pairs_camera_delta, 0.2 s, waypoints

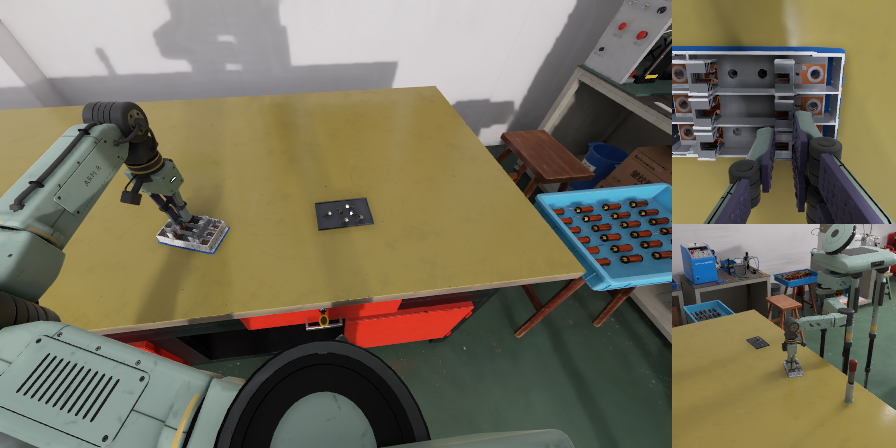R -384 -25 658, 0 63 78, -97 -17 14, 12. Base. Camera 543, 0 -63 -77

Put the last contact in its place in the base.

grip=+15
